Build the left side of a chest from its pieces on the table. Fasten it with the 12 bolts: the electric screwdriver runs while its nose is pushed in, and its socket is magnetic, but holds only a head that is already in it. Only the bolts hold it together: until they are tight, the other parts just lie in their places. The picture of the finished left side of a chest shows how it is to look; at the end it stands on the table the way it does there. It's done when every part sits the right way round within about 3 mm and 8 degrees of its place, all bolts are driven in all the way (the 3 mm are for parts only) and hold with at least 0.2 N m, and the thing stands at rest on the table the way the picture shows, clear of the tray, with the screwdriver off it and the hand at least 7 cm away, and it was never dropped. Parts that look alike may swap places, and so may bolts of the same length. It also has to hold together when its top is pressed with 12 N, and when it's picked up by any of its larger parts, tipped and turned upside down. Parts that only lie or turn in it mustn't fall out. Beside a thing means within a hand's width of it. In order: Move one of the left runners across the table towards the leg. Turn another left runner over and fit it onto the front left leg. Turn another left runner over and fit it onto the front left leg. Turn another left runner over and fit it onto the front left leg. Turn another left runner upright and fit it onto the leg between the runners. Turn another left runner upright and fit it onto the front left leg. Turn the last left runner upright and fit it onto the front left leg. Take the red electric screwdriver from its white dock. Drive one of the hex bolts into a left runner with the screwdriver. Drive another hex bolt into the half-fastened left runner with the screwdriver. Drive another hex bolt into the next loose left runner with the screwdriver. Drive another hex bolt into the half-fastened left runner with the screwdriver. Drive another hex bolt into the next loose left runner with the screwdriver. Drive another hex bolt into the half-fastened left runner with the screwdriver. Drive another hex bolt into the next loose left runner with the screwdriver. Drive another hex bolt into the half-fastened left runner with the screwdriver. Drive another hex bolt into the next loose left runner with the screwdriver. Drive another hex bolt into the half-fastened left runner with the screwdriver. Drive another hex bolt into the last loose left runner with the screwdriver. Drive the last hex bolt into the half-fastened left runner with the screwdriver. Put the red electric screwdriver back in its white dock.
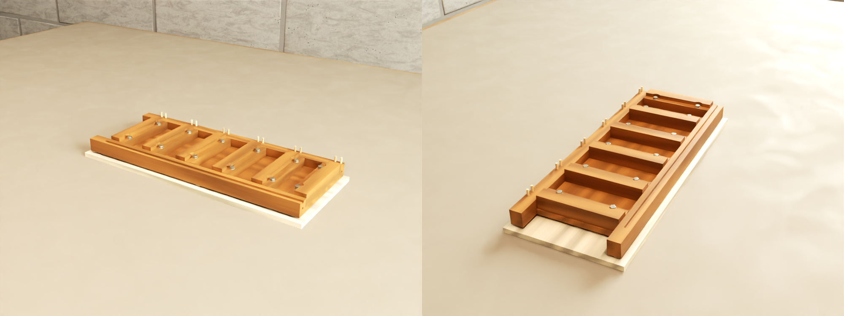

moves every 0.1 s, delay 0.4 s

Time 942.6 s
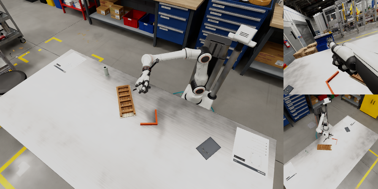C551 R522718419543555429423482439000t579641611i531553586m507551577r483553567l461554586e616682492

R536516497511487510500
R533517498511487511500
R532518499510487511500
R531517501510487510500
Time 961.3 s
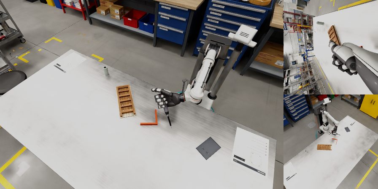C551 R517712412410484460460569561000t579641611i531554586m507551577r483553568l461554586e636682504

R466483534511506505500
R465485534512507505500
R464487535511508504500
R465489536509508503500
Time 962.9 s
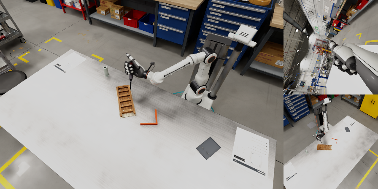C551 R459694475404479481477518596000t579641611i531554586m507551577r483553567l461554586e622682490

R493515491507497497500
R496514495504499497500
R498511498502500497500
R500506499
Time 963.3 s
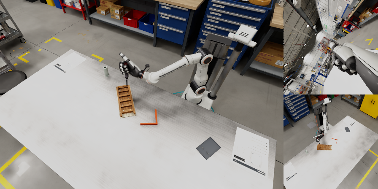C551 R450696470405487471471498596000t579641611i531554586m507551577r483553567l461554586e616683488

R500503500
hold
hold
hold
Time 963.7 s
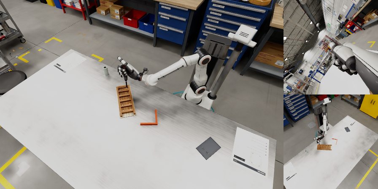C551 R448702467406492468469492595000t579641611i531554586m507551577r483553567l461554586e613683487

R501499501501500499500
hold
hold
R501498500
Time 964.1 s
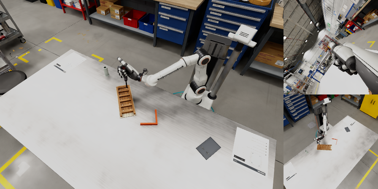C551 R448703467406492468469492595000t579641611i531554586m507551577r483553567l461554586e612683487

hold
hold
hold
hold
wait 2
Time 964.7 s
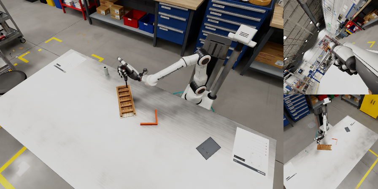C551 R448703467406493468469492595000t579641611i531554586m507551577r483553567l461554586e612683487

hold
hold
hold
hold
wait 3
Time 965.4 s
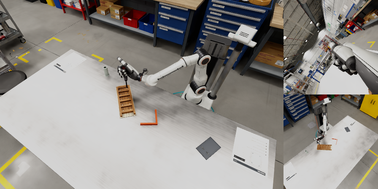C551 R448703467406493468469492595000t579641611i531554586m507551577r483553567l461554586e612683487

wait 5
R501500500
R500502500
R500504499
hold
R500501500
hold
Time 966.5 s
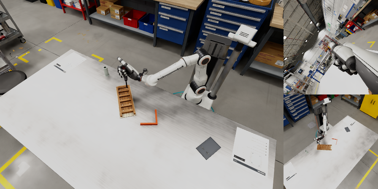C551 R448704467406493468469492595000t579641611i531554586m507551577r483553567l461554586e612683487

hold
R501499501
R501500500
R501501500
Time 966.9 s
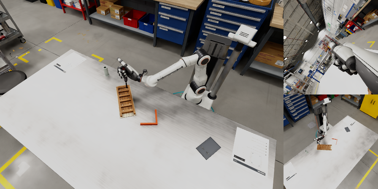C551 R447705467406493468469492595000t579641611i531554586m507551577r483553567l461554586e611684487

R501502500
R501503501
R501503500
R501502500
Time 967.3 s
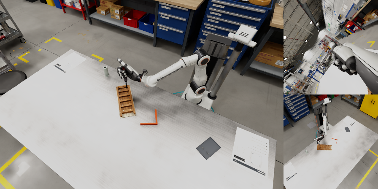C551 R447706467406493468469492595000t579641611i531554586m507551577r483553567l461554586e611684487

R501501500
hold
hold
hold
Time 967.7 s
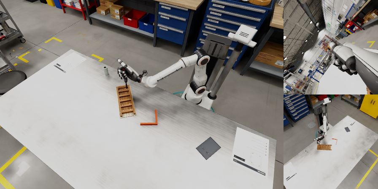C551 R447707467406493468469492595000t579641611i531554586m507551577r483553567l461554586e611684487

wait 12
R501500500
R501502500
R500504500
R500506500
R500505500
R500504500
R500504500
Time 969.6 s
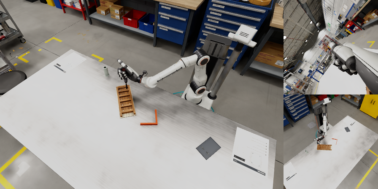C551 R447708467406493468469491595000t579641611i531554586m507551577r483553568l461554586e610684487

R500504500
R500504500
hold
R501504500
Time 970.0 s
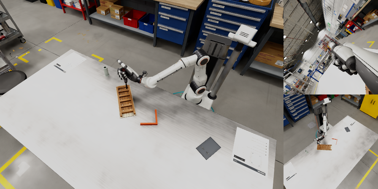C551 R447709467405494468468491595000t579641611i531554585m507551577r483553568l461554586e610684487

hold
R500504500
hold
hold
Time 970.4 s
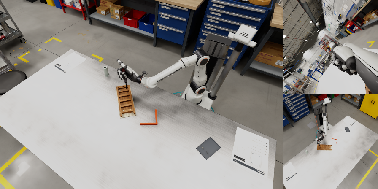C551 R447709467405494468468491595000t579641611i531554585m507551577r483553568l461554586e610684487

R501504500
hold
hold
hold
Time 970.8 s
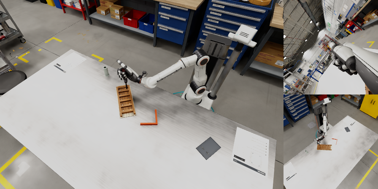C551 R447710466405494468468491594000t579641611i531554585m507551577r483553568l461554586e610684487

hold
R501505500
hold
R500504500
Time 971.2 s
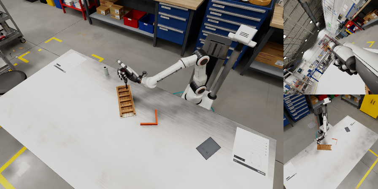C551 R447710466405494468468491594000t579641611i531554585m507551577r483553568l461554586e610684486

hold
hold
R501504501
hold
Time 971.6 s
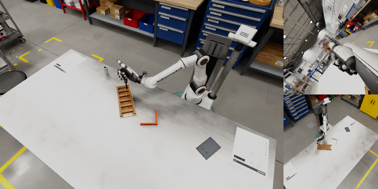C551 R447710466406494468468491594000t579641611i531554585m507551577r483553568l461554586e610684486

hold
R500505500
hold
hold
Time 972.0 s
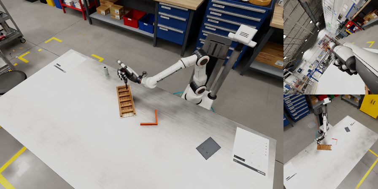C551 R447710466405494468468491594000t579641611i531554585m507551577r483553568l461554586e610684486

hold
hold
R501504500
hold
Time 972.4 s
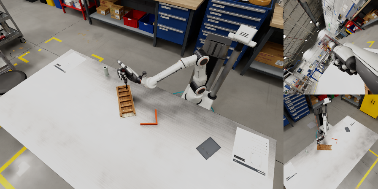C551 R447710466405494468468491594000t579641611i531554585m507551577r483553568l461554586e610684486

hold
hold
R500505500
hold
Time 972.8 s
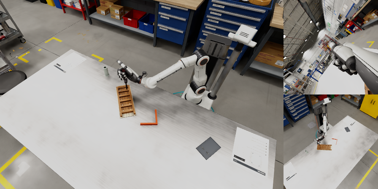C551 R447710466405494468468491594000t579641611i531554585m507551577r483553568l461554586e610684486

hold
hold
hold
R501504501
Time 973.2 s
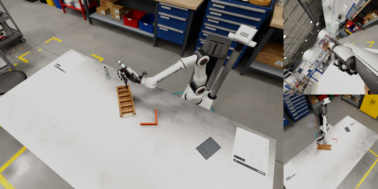C551 R447711466405494468468491594000t579641611i531554585m507551577r483553568l461554586e609684486

hold
hold
R500505500
Rl499501498
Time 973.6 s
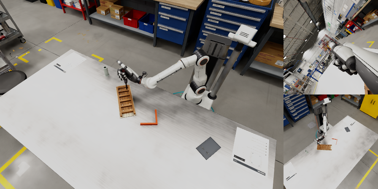C551 R447711466405494468468491594000t579641611i531554585m507551577r483553568l461554586e609684486

Rt503499501
R501504500
hold
Rt501499500
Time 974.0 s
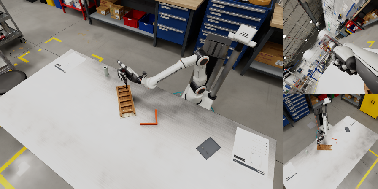C551 R447711466406494467468491594000t579641611i531554585m508551576r483553567l461554586e609684486

Rt505498501
Rt507497501
hold
hold
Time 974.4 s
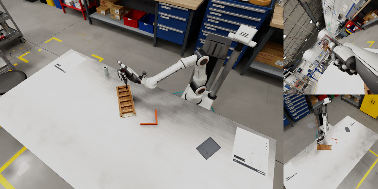C551 R447711466406494468468491594000t582640612i531554585m508551576r483553567l460554586e609684486

hold
hold
hold
hold
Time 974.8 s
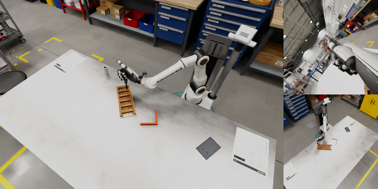C551 R447711466406494468468491594000t588637613i531554585m508551576r483553567l460554586e609684486

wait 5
R501503502
R502499506497500501500
R503497513493500500500
R502498522488500499500
R500500529485500499500
R499502532483499498500
R499504532483499498500t495502499
R499505530484499499500t493503499
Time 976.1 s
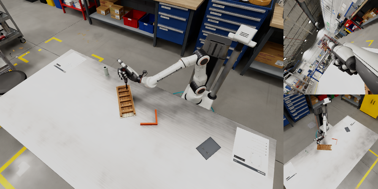C551 R447710469406493468468496595000t589637613i531554585m508551576r483553567l460554586e611684487

R500506527485499499500t492503499
R500507523487499499500t494503499
R501505517490499499500t495502499
R501503509
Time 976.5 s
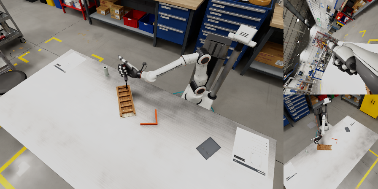C551 R447709482406485469467519592000t588637612i531554585m508551576r483553567l460554586e614683490

R501500504498500499500t501500500
R501497503t506498501
R501493504t510496502
R501489505t510495502
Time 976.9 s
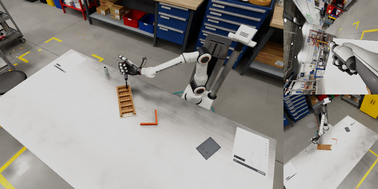C551 R446711493407480470465537586000t580641611i531554585m507551576r483553568l460554586e615683491

R501487506
R501488506
R501490505t498501500
Rt493503499
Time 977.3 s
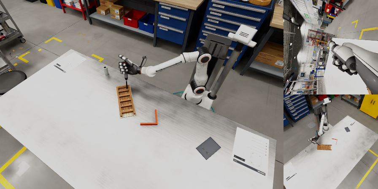C551 R446710494407479471465538585000t585639612i531554585m507551576r483553567l460554586e615683492

Rt492504499
Rt493503499
Rt494503499
Rt495502499
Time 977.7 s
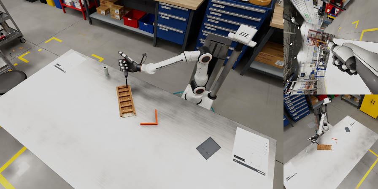C551 R446706497407480471465538585000t591636613i531554585m507551576r483553567l460554586e617682492

hold
Rt501499500
Rt507497501
Rt510496502
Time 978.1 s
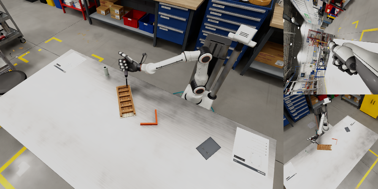C551 R446706497407480471465538585000t582640612i531554585m507551576r483553567l460554586e617682492

hold
Rt501500500
hold
Rt501499500
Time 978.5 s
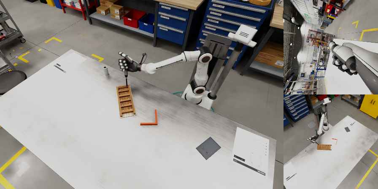C551 R446706497407480471465538585000t584639612i531554585m507551576r483553567l460554586e617682492

Rt503498501
hold
Rt499501500
Rt494503499
hold
Rt497501499
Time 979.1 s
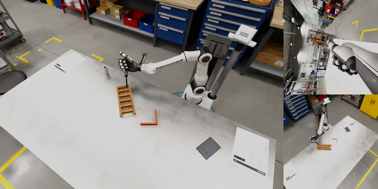C551 R446706497407479471465538585000t591636613i531554585m507551576r483553567l460554586e617682492

Rt504498500
hold
Rt501500500
Rt494503499
Rt492504499
